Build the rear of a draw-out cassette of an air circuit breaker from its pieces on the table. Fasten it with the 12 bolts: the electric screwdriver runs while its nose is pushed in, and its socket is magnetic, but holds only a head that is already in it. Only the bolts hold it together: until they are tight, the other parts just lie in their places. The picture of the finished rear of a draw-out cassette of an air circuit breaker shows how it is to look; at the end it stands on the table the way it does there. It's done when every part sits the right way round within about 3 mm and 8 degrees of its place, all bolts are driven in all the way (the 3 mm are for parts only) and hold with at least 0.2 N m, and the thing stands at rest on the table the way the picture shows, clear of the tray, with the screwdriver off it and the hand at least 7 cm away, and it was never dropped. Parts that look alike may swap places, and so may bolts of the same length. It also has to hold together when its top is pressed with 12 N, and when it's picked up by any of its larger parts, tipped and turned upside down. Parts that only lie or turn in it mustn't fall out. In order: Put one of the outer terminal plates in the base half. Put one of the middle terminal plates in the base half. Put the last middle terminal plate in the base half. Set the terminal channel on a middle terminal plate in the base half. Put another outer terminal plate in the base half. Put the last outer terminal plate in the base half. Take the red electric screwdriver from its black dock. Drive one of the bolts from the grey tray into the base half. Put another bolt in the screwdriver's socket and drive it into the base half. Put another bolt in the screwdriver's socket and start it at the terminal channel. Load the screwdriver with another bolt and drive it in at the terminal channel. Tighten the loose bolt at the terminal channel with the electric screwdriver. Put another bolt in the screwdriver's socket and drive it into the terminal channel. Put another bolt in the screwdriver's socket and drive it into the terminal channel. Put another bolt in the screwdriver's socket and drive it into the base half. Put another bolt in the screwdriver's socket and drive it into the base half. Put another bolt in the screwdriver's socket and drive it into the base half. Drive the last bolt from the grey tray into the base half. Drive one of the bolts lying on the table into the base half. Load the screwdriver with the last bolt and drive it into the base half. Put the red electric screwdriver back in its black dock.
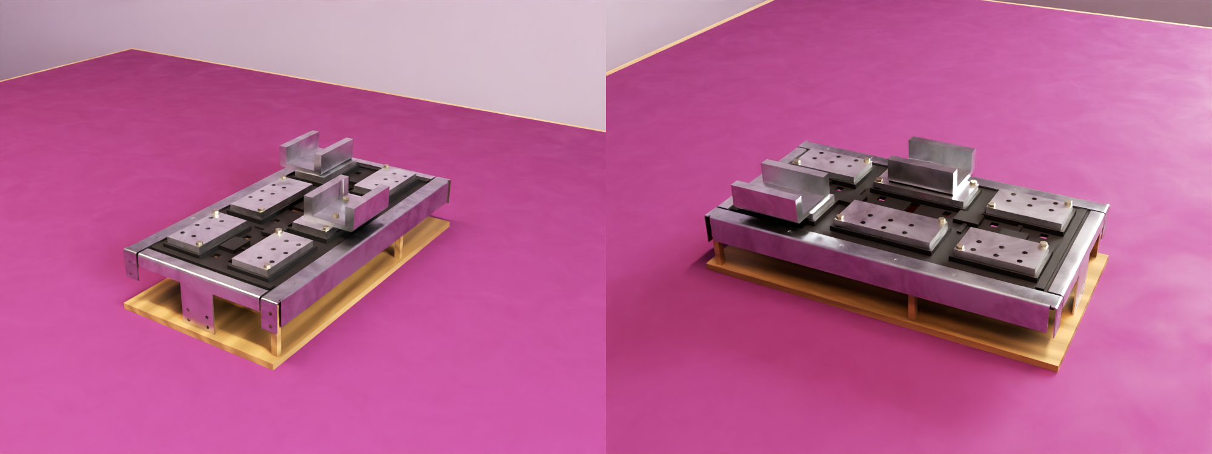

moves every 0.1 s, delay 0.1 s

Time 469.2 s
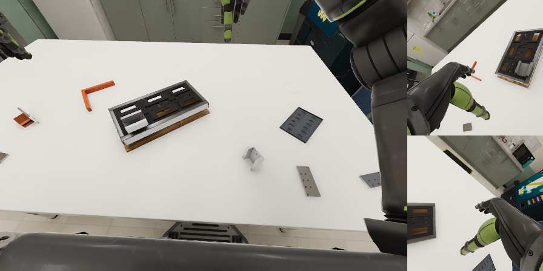C554 R512540363500600500506500600096t515488623i521606624m504606625r487607622l472604602e569529306 L404540314500600500494500400096t515512623i521394624m504394625r487393622l472396602e369523230 E503554

R501499499 L501499499
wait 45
R501496500 L501495500
R501490500e499491500 L501490500
R501483499e500484500 L501483499
R501478499e501478500 L501477499e499479500
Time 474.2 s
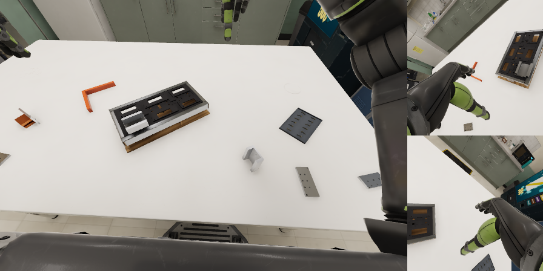C554 R512540363500600500506500600096t515488623i521606624m504606625r487607622l472604602e569530306 L404539314500600500494500400096t515512623i521394624m504394625r487393622l472396602e369524230 E503554

R501474499e500474500 L501473499e499474500
R501469499e500469501 L501469500e499470500
R501467499e500467501 L502467499e498467501
R501465499e501466502 L502465499e497466501
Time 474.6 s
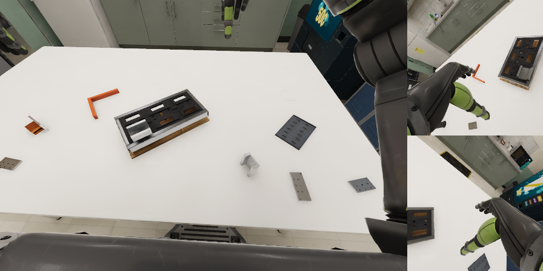C554 R512538363500600500506500600096t515488623i521606624m504606625r487607622l472604602e569528306 L404537314500600500494500400096t515512623i521394624m504394625r487393622l472396602e370523230 E503554

R501465499e502466504 L501465499e495465500
R501468499e503467505 L501468499e493466500
R501471499e504470506 L501471499e492468500
R501476499e504475508 L501476499e491472501
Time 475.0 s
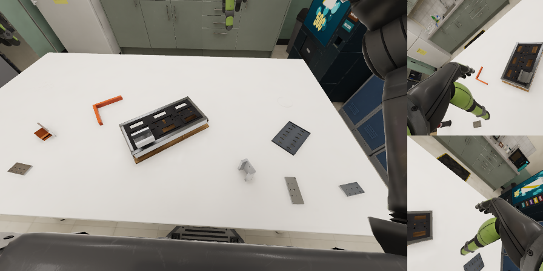C554 R512534363500600500506500600096t515488623i521606624m504606625r487607622l472604602e568524304 L405533314500600500494500400096t515512623i521394624m504394625r487393622l472396602e371519230 E503554

R501481499e504480508 L501482499e490478501
R501488499e504487508 L501488499e490485501
Re504494507 Le491491501
hold
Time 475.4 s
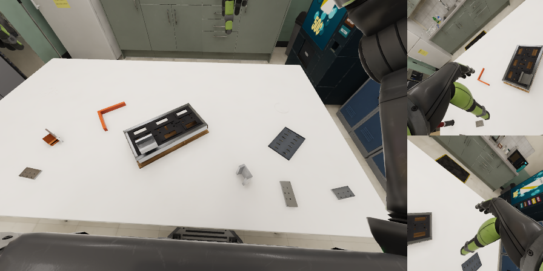C554 R512537363500600500506500600096t515488623i521606624m504606625r487607622l472604602e568526305 L404536314500600500494500400096t515512623i521394624m504394625r487393622l472396602e370521230 E503554

hold
R501499499
hold
hold
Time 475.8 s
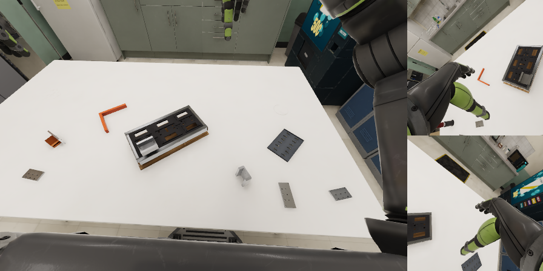C554 R512539363500600500506500600096t515488623i521606624m504606625r487607622l472604602e569528306 L405539314500600500494500400096t515512623i521394624m504394625r487393622l472396602e369522230 E503554

hold
hold
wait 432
E512497
E538490
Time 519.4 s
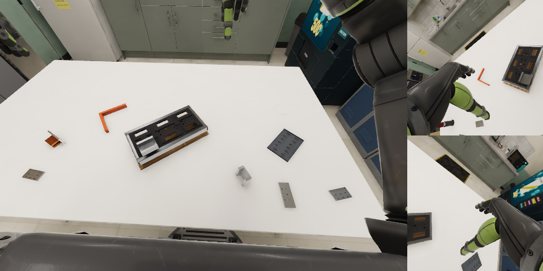C554 R512539363500600500506500600096t515488623i521606624m504606625r487607622l472604602e569528306 L405539314500600500494500400096t515512623i521394624m504394625r487393622l472396602e369522230 E503554

E572480
E602472
E618468
E617468
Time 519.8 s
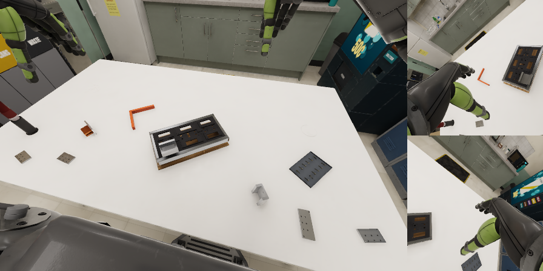C550 R543540355500600500530500595096t515488623i521606624m504606625r487607622l472604602e585529285 L428540333500600500470500405096t515512623i521394624m504394625r487393622l472396602e373524260 E517550

E598473
E565482
hold
hold
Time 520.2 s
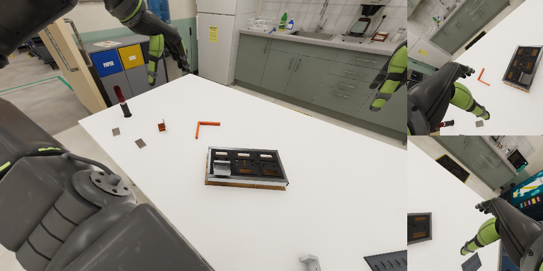C543 R593543321500600500568500573096t515488623i521606624m504606625r487607622l472604602e600532240 L479542351500600499432500427096t515512623i521394624m504394625r487393622l472396602e398526309 E542543

hold
hold
hold
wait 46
R499500499501499501500
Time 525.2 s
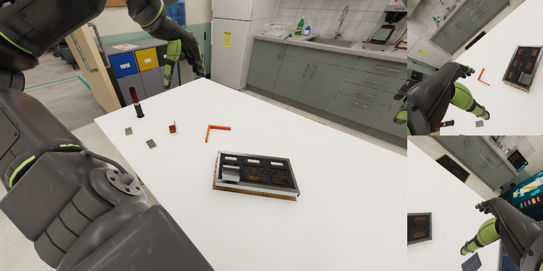C542 R597543316500600500571500570096t515488623i521606624m504606625r487607622l472604602e600532235 L485543352500600499429500430096t515512623i521394624m504394625r487393622l472396602e402526313 E545542

R497501500502498503500
R495502501503498505500e503501496
R493502502505497508500
R490502502506496510500e506502492
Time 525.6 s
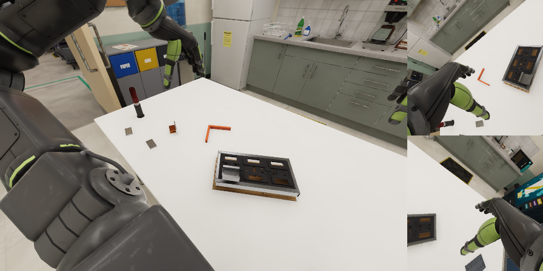C542 R595544317495600503569502572096t515488623i521606624m504606625r487607622l472604602e601533234 L485543352500600499429500430096t515512623i521394624m504394625r487393622l472396602e402526313 E545542

R487502503507495512500e507502491
R484501503508495514500e507503490
R482500502509495517500e508506489
R480498501509495520500e509507487
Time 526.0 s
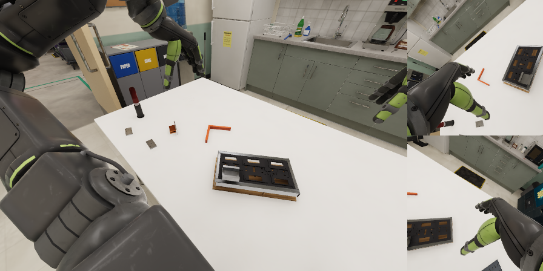C542 R588545320475596513563506577096t515488623i521606624m504606625r487607622l472604602e604534231 L485543352500600499429500430096t515512623i521394624m504394625r487393622l472396602e402526314 E545542

R478494499510495523500e510506485
R476491497511495526500e511508483
R476486495511496529500e511509481
R477480493511498532500e511509480
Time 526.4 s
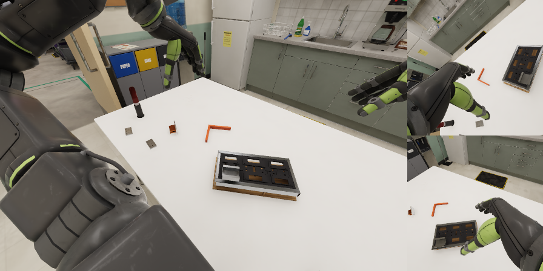C542 R577542320443579523553514583096t515488623i521606624m504606625r487607622l472604602e608537224 L485542352500600499429500430096t515512623i521394624m504394625r487393622l472396602e402526313 E545542

R479475490510499534500e511509478
R484470488510500537500e510510477
R491464486509502541500e510511475
R500460484508504544500e509512474
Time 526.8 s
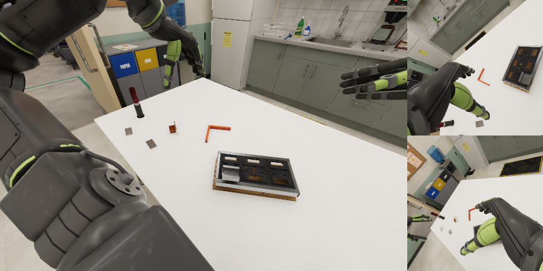C542 R567529317412535532542526587096t515488623i521606624m504606625r487607622l472604602e613541215 L485543352500600499429500430096t515512623i521394624m504394625r487393622l472396602e402526314 E545542

R510457483507505545500e508511472
R521460482505506547500e507512471
R533461482504508550500e506511470
R545468482502510551500
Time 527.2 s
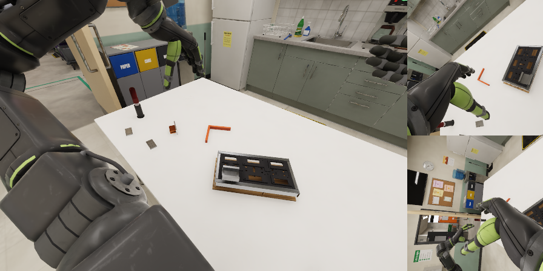C542 R573509311413469540525542587096t515488623i521606624m504606625r487607622l472604602e616546203 L485543352500600499429500430096t515512623i521394624m504394625r487393622l472396602e402527314 E545542

R556478482500512552500e502512469
R564488481499513553500
R568499480497513553500
R564509480495511554500
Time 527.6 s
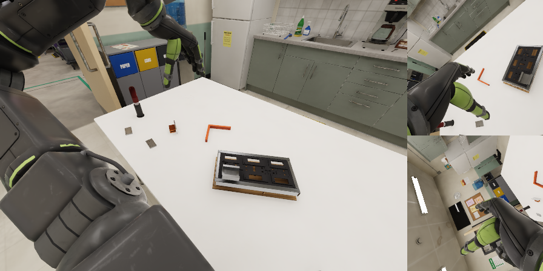C542 R600498304468420551503553585096t515488623i521606624m504606625r487607622l472604602e617550189 L484542352500600500429500430096t515512623i521394624m504394625r487393622l472396602e402526314 E545542

R556519483495507555500e498505478
R544521487496502556500
R533523492497498558500
R524524493498497560500
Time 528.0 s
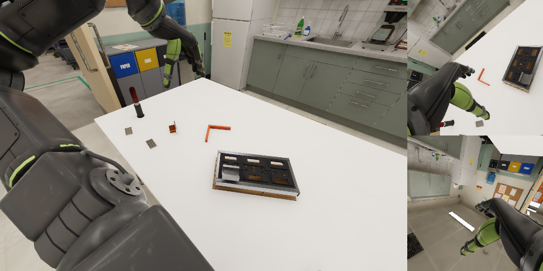C542 R625507298539428557465546582096t515488623i521606624m504606625r487607622l472604602e616552180 L484542352500600500429500430096t515512623i521394624m504394625r487393622l472396602e402526314 E545542

R521531492499498562500
R521538488499501562500
R522546483498506560500 L500499499
R519549479497510556500e498503488
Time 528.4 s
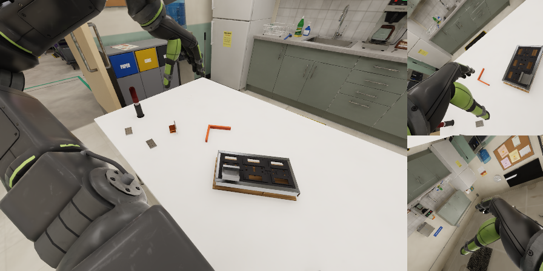C542 R636524294580488558441501581096t515488623i521606624m504606625r487607622l472604602e616552176 L485542352500600500429500430096t515512623i521394624m504394625r487393622l472396602e402526314 E545542

R515550476497513553500
R510547474497515550500
R505547473496516546500
R501541472496516542500
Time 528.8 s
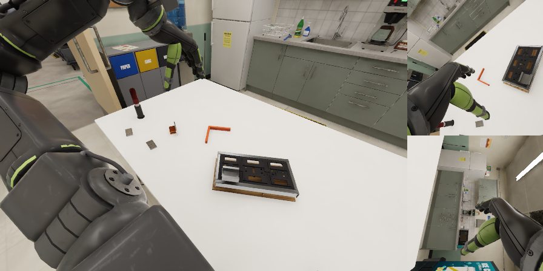C542 R642550283574554542472468591096t515488623i521606624m504606625r487607622l472604602e615556171 L484544352500600499429500430096t515512623i521394624m504394625r487393622l472396602e401528314 E545542

R498538471496517538500
R496534471495518535500
R495530472495518530500
R496527472494518527500
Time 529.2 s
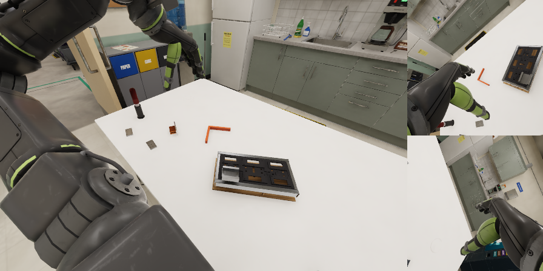C542 R640568270541588522515469594096t515488623i521606624m504606625r487607622l472604602e613557166 L484544352500600500429500430096t515512623i521394624m504394625r487393622l472396602e401528315 E545542

R497524473494517523500
R497521474494516519500
R498518476494514515500
R498514480495512512500
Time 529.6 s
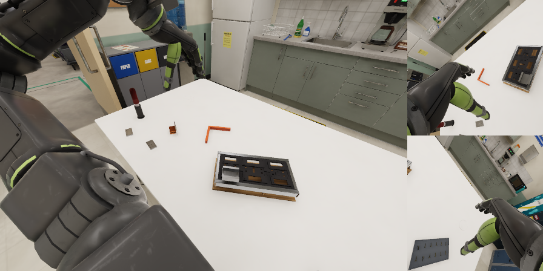C542 R637579258514599508545487588096t515488623i521606624m504606625r487607622l472604602e611558162 L484544352500600500429500430096t515512623i521394624m504394625r487393622l472396602e401528315 E545542

R498510484496509510500
R498507489496506507500e500504499
R499504493497504504500
R500501497
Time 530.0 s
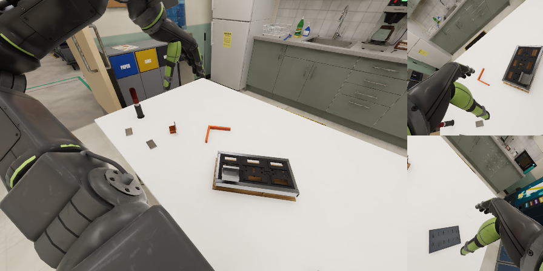C542 R636582252501600501557499582096t515488623i521606624m504606625r487607622l472604602e610557160 L484543352500600500429500430096t515512623i521394624m504394625r487393622l472396602e401527314 E545542

R500498499500501500500
hold
hold
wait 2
B497500500
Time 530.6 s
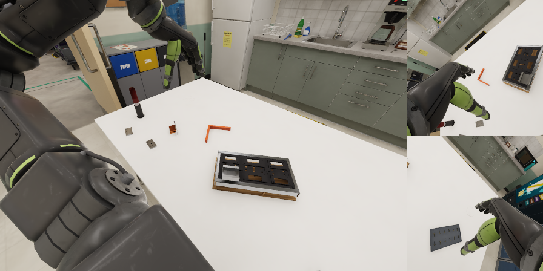C542 R636582251501600501558499581096t515488623i521606624m504606625r487607622l472604602e610558160 L484543352500600500429500430096t515512623i521394624m504394625r487393622l472396602e402527314 E545542

B485500500
B470501500
B459501500
B456501500
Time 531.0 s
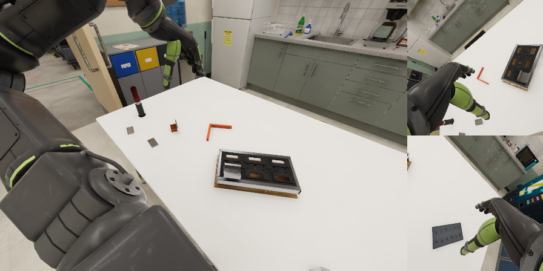C543 R635583251500600500558500582096t515488623i521606624m504606625r487607622l472604602e608557157 L484543352499600499429499430096t515512623i521394624m504394625r487393622l472396602e399527312 E545542

B461500500
B474500500
hold
hold
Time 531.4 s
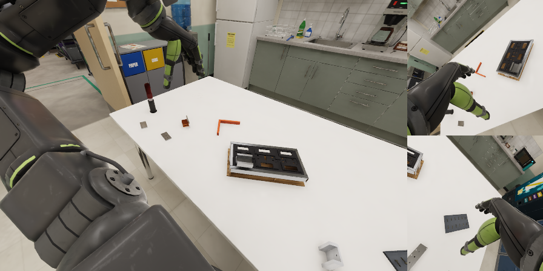C542 R636581252501600501558498581096t515488623i521606624m504606625r487607622l472604602e612558161 L485542352501600500429501430096t515512623i521394624m504394625r487393622l472396602e403527315 E545542

hold
hold
hold
hold
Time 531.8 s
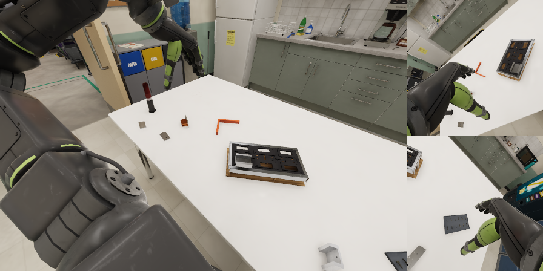C543 R636583251500600500558500582096t515488623i521606624m504606625r487607622l472604602e609558159 L484543352500600499429499430096t515512623i521394624m504394625r487393622l472396602e401527313 E545542

hold
hold
hold
hold
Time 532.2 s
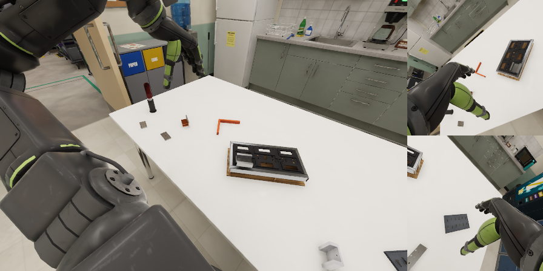C542 R636582251501600501558499582096t515488623i521606624m504606625r487607622l472604602e611558160 L484543352500600500429500430096t515512623i521394624m504394625r487393622l472396602e402527314 E545542

hold
hold
hold
hold
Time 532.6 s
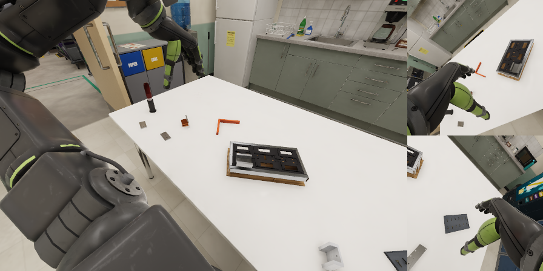C542 R636582251501600501558499582096t515488623i521606624m504606625r487607622l472604602e610558160 L484543352500600500429500430096t515512623i521394624m504394625r487393622l472396602e402527314 E545542

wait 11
Li499500500m500504500
Li498500500m500524497r500516501l500505502
Li496500500m501551480r500543492l502529507
Li495500500m502556456r502563465l506558492
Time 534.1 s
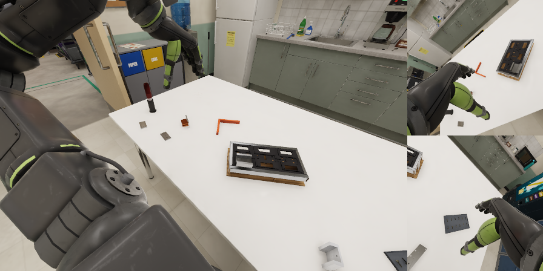C542 R636582251501600501558499582096t515488623i521606624m504606625r487607622l472604602e610558160 L484543352500600500429500430096t515512623i521394624m504396625r487393622l472396602e402527314 E545542

Lm502536456r503550448l507559464
Lm501513472r503524456l505535455
Lm501503491l501509468
Lm500501495l500499486
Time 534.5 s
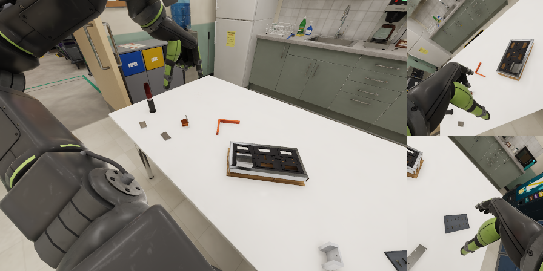C542 R636582251501600501558499582096t515488623i521606624m504606625r487607622l472604602e610558160 L484543352500600500429500430071t515512623i515396624m506455580r490460575l479462575e402527314 E545542

Lr500499496l501500494
hold
Lt500497501i500503501l500500498
L499500500t500488501i500512501
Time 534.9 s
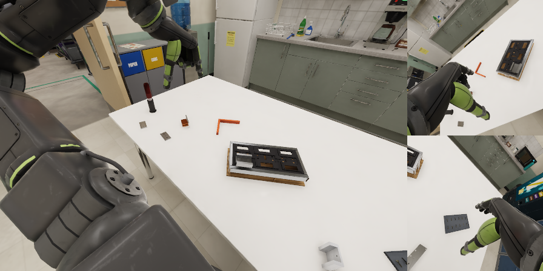C542 R636582251501600501558499582096t515488623i521606624m504606625r487607622l472604602e610558160 L484543352500600500429500430071t515512623i515396624m506456575r490460567l479461560e402527314 E545542

L499501501t500489501
L497505505t500488500i500511497
L494510510500501500500t500491496i500510489
L488518516t500489490i501512482
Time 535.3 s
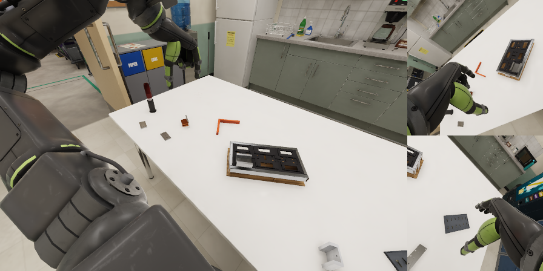C542 R636582251501600501558499582096t515488623i521606624m504606625r487607622l472604602e610558160 L484544353500600500429500430052t515500624i515409625m506456575r490460566l479461560e401528315 E545542

L484526521500502500500t501487483i501510485e493531506
L483533524i500503493
L482536525500502500500t500496492i500501498
L481538524500502501500t499498499i500503499m500500499
